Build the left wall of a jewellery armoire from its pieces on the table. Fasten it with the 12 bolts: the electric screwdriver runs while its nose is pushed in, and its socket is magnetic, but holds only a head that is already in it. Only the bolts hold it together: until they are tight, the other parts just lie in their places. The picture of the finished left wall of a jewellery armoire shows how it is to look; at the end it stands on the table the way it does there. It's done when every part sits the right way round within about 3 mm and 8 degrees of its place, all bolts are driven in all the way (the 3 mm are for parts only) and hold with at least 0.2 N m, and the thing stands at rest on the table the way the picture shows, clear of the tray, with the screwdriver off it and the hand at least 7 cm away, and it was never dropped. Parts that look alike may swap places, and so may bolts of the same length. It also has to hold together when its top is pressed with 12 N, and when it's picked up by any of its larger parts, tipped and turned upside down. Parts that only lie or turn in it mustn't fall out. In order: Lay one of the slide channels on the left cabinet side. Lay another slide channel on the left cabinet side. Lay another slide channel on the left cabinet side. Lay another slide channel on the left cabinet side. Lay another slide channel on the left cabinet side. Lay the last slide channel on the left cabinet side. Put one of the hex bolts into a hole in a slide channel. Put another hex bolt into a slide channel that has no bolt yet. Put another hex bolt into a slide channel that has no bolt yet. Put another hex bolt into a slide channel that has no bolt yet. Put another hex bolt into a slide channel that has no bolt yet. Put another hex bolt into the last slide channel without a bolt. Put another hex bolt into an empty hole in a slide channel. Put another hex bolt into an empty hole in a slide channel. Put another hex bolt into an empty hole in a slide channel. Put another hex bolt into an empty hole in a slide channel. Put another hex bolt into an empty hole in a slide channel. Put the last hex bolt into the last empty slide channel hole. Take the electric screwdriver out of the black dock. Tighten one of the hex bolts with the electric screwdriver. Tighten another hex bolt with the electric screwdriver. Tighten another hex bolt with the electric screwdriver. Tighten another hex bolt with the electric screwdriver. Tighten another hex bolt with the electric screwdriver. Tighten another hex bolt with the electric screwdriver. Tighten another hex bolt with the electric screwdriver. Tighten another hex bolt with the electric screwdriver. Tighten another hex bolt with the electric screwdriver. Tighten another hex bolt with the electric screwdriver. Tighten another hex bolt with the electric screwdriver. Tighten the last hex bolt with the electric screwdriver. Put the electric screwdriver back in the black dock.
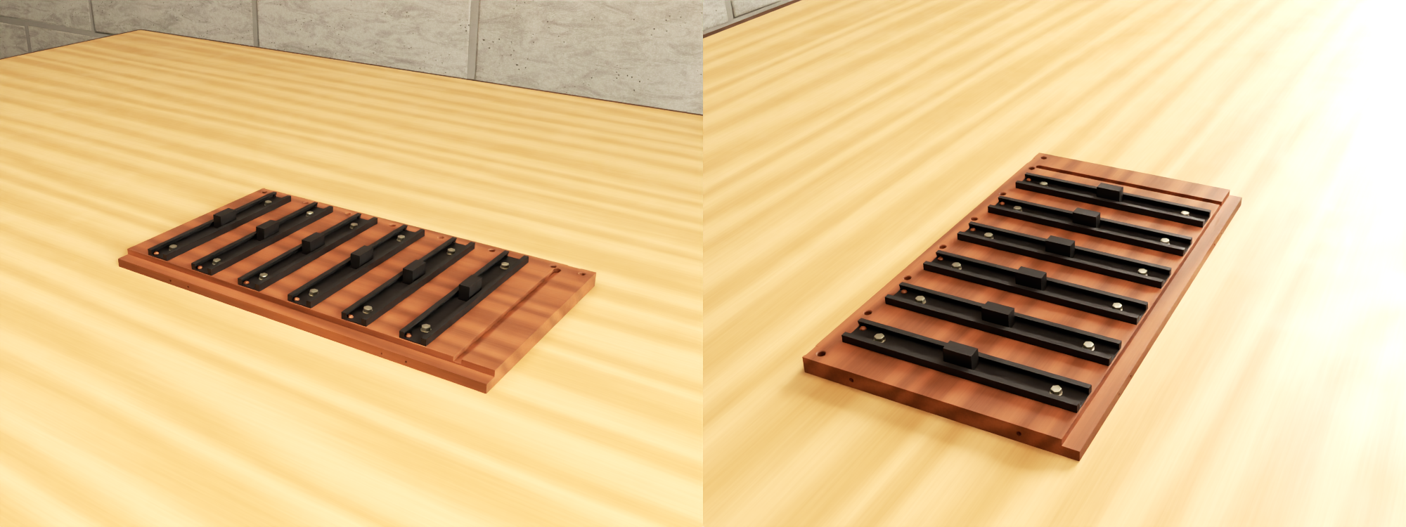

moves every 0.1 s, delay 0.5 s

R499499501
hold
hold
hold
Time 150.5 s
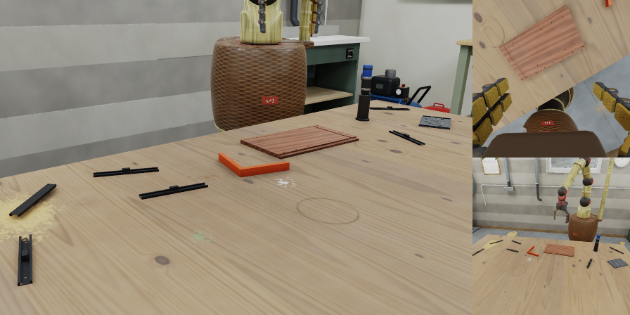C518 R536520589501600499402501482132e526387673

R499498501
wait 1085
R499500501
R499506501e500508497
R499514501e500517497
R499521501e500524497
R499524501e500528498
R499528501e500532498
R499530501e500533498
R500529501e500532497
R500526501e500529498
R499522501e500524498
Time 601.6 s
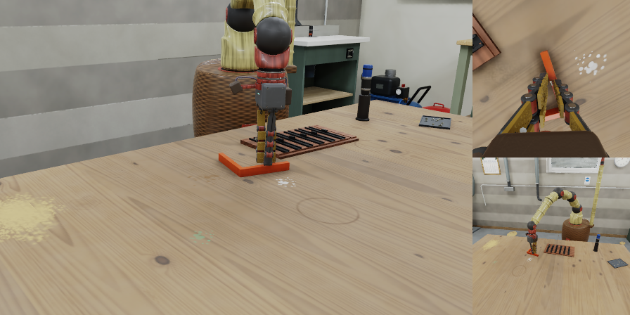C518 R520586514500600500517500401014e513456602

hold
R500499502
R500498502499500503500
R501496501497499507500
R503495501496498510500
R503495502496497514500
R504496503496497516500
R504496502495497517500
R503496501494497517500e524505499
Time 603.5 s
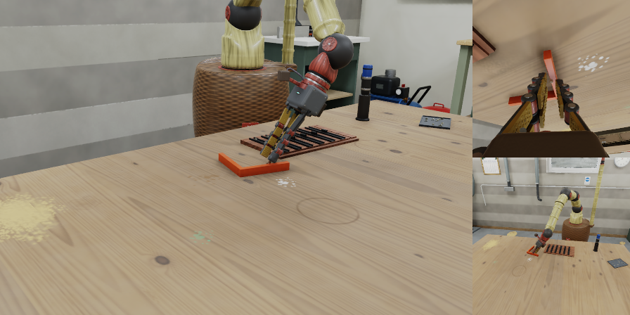C518 R525584516445581480530496405015e537460606

R502501502494496517500
R502501503494497517496
R502501503495497517500
R502502503496497515500
R501501502497498511500
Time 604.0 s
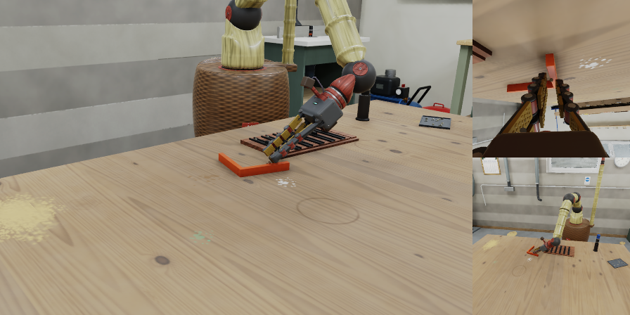C518 R526585516425559469536497407015e547470606

R500499502497499506500
hold
R498498501500500501500
hold
hold
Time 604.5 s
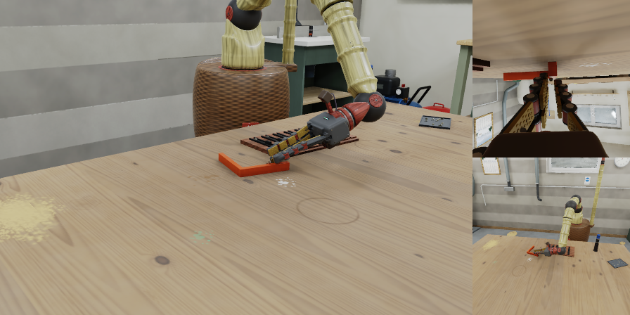C518 R527587517414533461542500409011e554484605

hold
hold
R499498501
hold
hold
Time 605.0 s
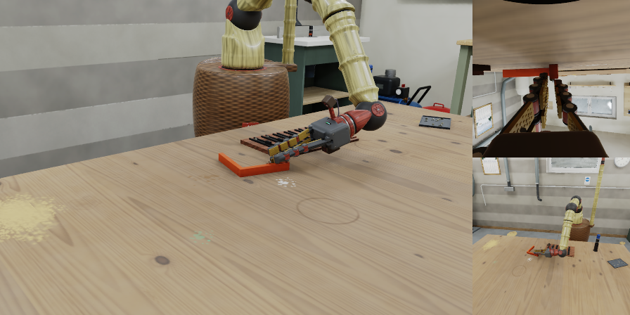C518 R527587517413529460542501409011e555486605

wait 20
R497498500
R495499499500501500500
R494499498500502500500
R494499498
R495500499499501500500
R496500500
hold
hold
hold
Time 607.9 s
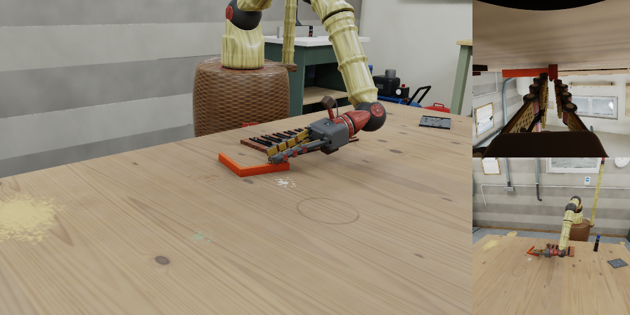C518 R526587516412529461541501409011e554486604

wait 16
R499498501500500499496
hold
hold
hold
hold
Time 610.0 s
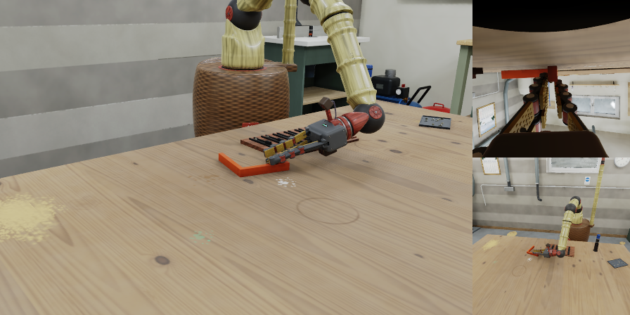C518 R525587516412528462540500408011e554487603

hold
hold
hold
hold
hold
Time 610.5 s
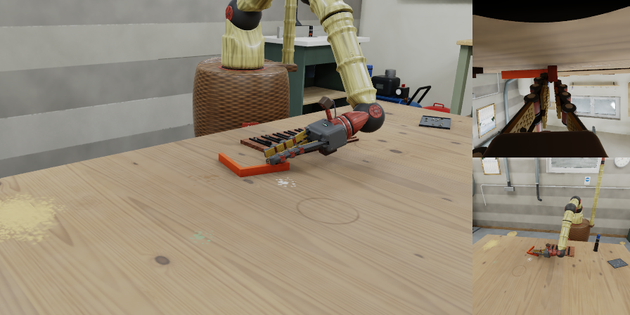C518 R525587516412529462540500408007e554487603

hold
R499497501
R499494501
R498490501
R498486503
R498482505501501499500
R500480510502501497500
R500484517503500492500
R501490526505500487500
R502494535507501483500
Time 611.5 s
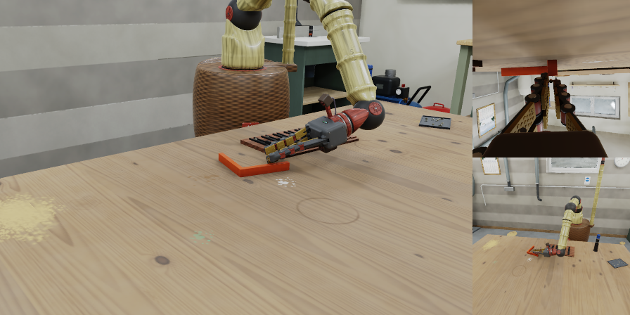C518 R524584516412529462540500408007e553484604

R504498541509501480500
R504500543510500478500
R503501543510500477500
R503502543511501476500
R503503543511501477500
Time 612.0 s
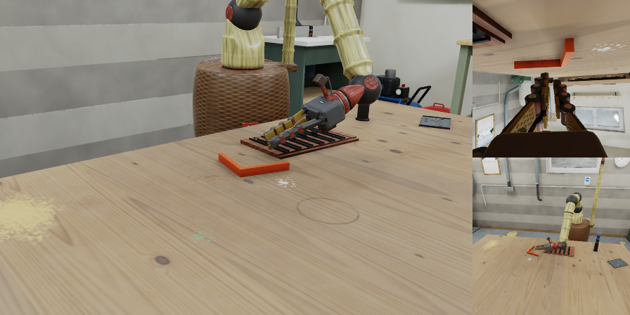C518 R525578527419546464540500408007e550464612

R503502542511501477500
R504501542511501477500
R505499542511501477500
R505499544511501477500
R505500544510501477500
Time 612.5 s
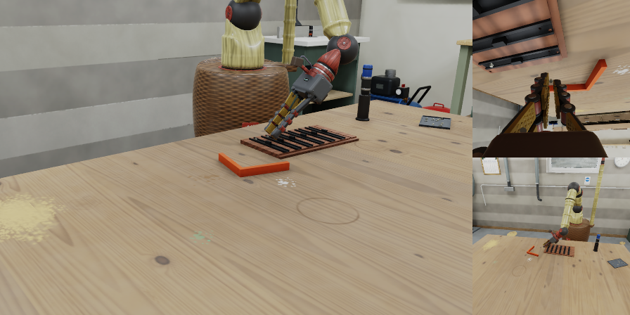C518 R528579550445580475541500409007e539440625

R504502540509500478500
R503506533508500482500
R502508523506500487500
R501510513504500492500
R499509506
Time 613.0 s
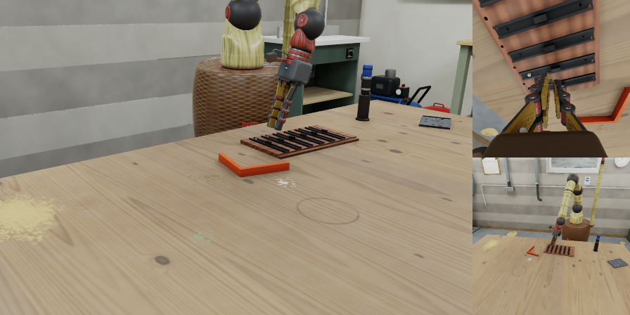C518 R531579572481598492540500408007e525425636

R499506503501500498500
R499503502
hold
hold
hold
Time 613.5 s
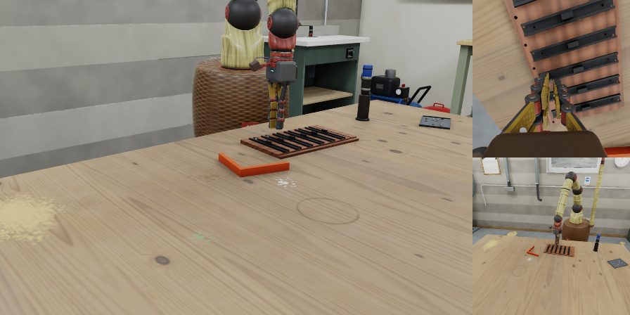C518 R532584583501600500540500408007e519424636

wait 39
R499500501
R500502501
R500503501
R499502501
R499501501
hold
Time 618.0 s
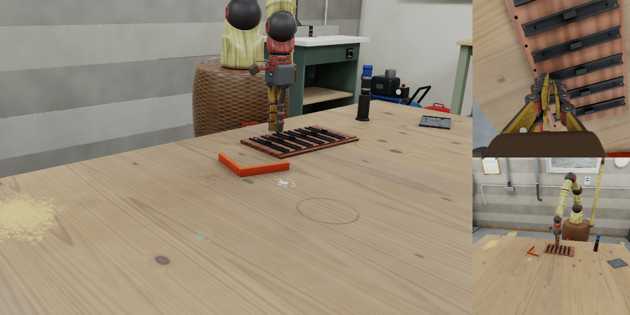C518 R532585583502600500540499408007e519424635

R499499500
R498499500
hold
hold
R500498502
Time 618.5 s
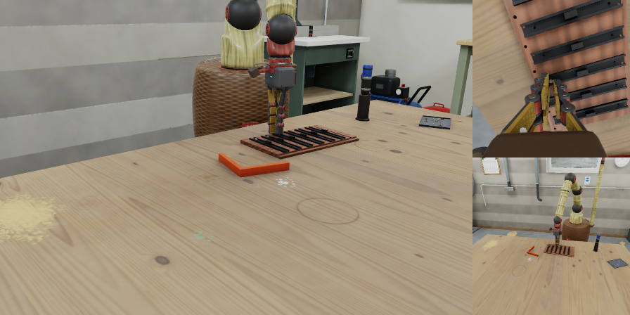C518 R532587583502600500540500408007e519425634

R500498501
hold
R499499499
hold
R499499501
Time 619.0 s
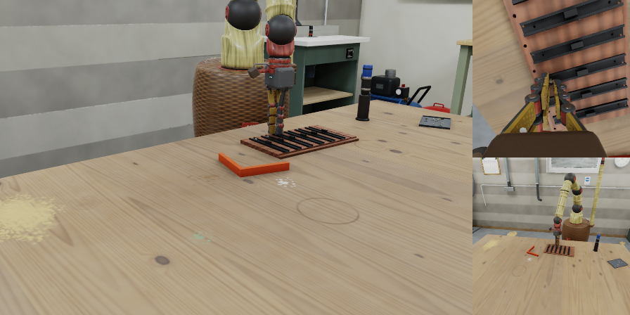C518 R532587583502600500540500408007e519426633

hold
hold
R499499501
R499500500
hold
R499500500
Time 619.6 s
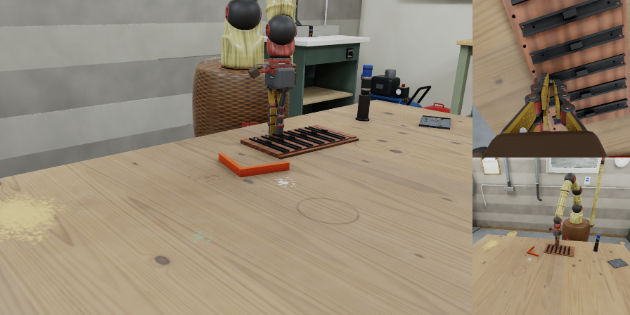C518 R532587583502600500540500408007e519426633

R499499501500500500500
hold
hold
hold
hold
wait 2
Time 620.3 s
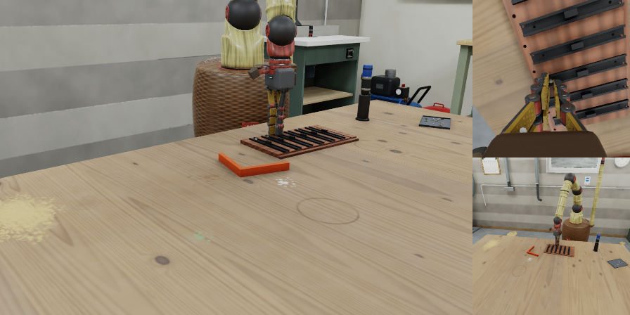C518 R532587583501600500540500408007e519426633

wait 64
R499499500500500500505
hold
hold
hold
R499499501500500500505
hold
R499499502
R499497502500500500497
R500492501
R501486500500501500497
R506482501500504500503
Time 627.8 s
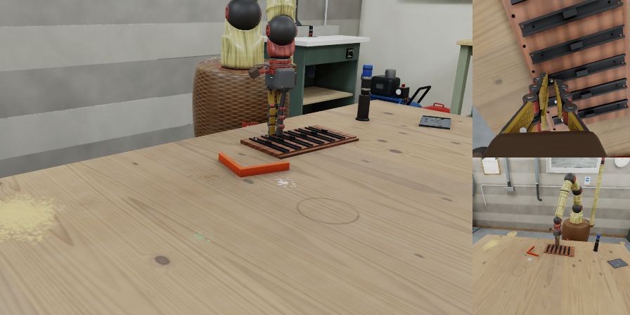C518 R532587583501600501540500408011e519426633

R515482502500508500500
R526486504500512500500
R536491504500517500500
R544496505500521500500
R548499506500523499500
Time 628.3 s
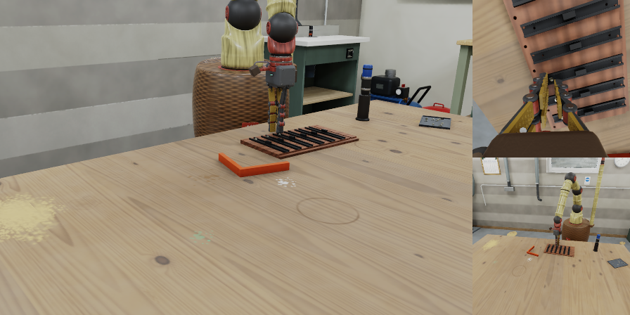C518 R533584583501600501538500408006e519423636

R549500506500524499500
R549499506500524499500
R549499507500524499500
R547500509501524499500
R547499510501524499500
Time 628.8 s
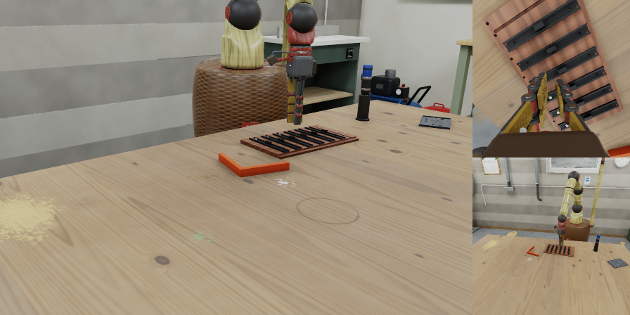C518 R550579585501600500510500400015e529423640

R547499512500524499500
R547499512500524499500
R546500513500524499500
R545500514500524498500
R545499515500524498500
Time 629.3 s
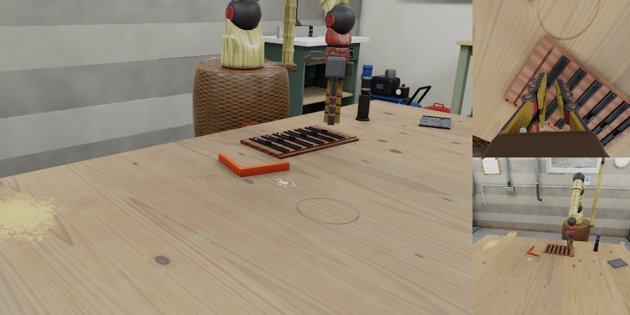C518 R576580589500600500466501406015e543426641

R545498516501524499500
R544499517501524499500
R543500518500524499500
R542500519500524499500
R543499520500524499500
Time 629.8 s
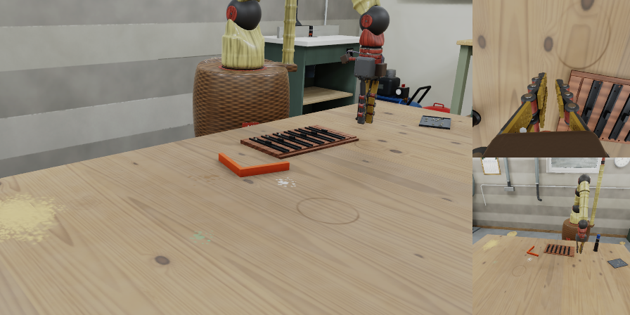C518 R601580596501600500429501430015e556430645

R543498522500524498500
R542498524500524498500
R541499525501524499500
R541500525501524499500
R541500525500524499500
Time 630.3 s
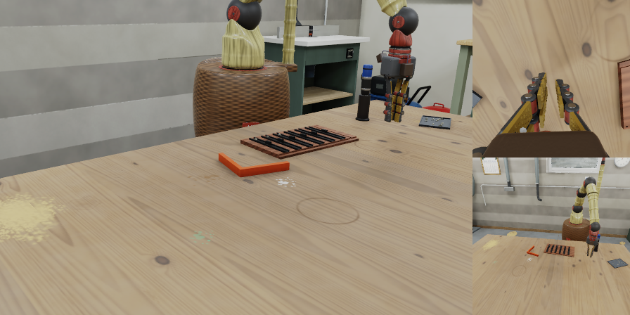C518 R625581606501600500405501467015e568435650

R540499526500523499500
R541498527500523499500
R540499527500523498500
R538502526500522498500
R531504522500519499500
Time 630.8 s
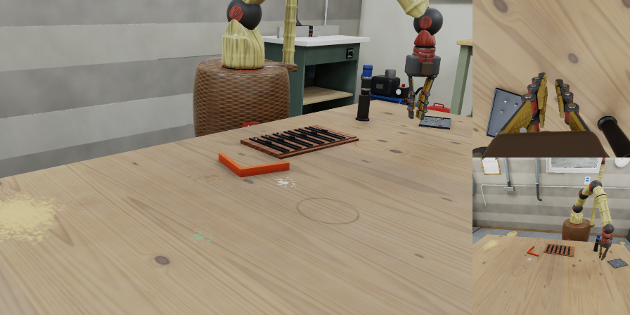C518 R648581619502600500401502512015e579441656

R522506515500513499500
R512506509500508499500
R504505504
R500502502500501499500
hold
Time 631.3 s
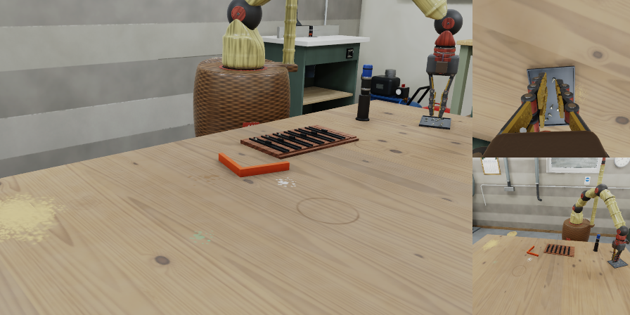C518 R669583634502600499414502551015e590450663

R499499501
hold
hold
hold
hold
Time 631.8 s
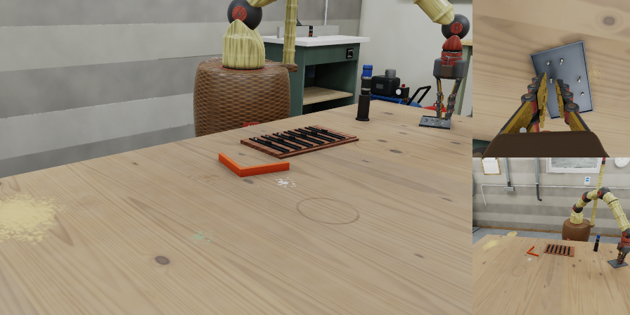C518 R674586637502600499420502560015e593453664

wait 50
R499498501500500500496
R500501501
R500504501500500501500
R500506501500500502506
R501506502
R500504502
R499503501
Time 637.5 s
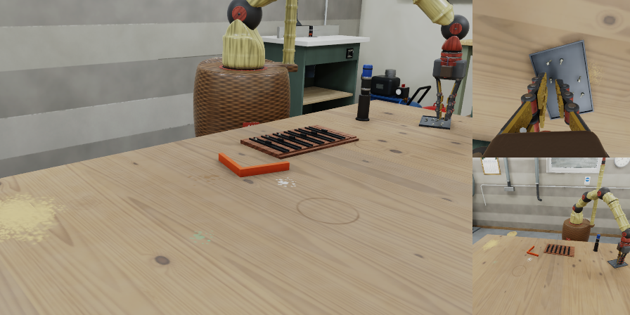C518 R674586637503600499420503560015e593453664

hold
R499501501
hold
hold
hold
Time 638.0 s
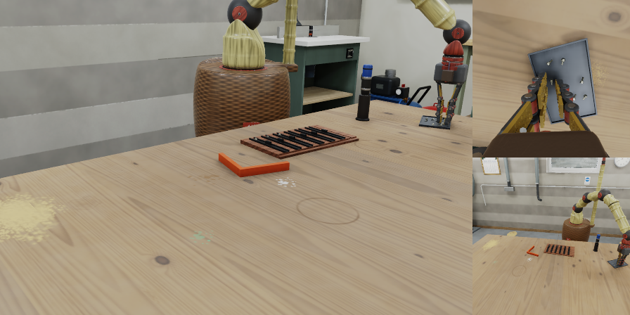C518 R675590637501600499420501560010e595456664

hold
hold
hold
hold
R499499501500500500496
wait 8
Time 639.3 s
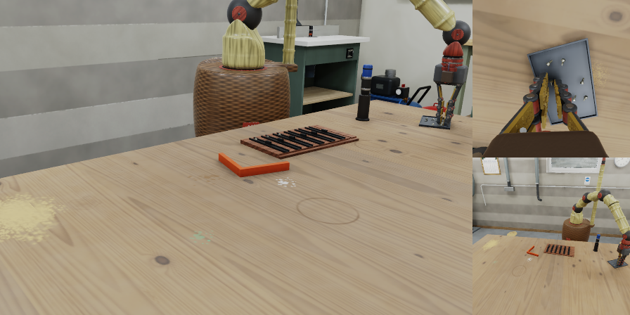C518 R675590637501600499420501560008e595457664

hold
R498498501
R498496501
R498491500
R498484499
R495479497500498500500
R489478492500494500500
R481480486500490500500
R471487478500486500500
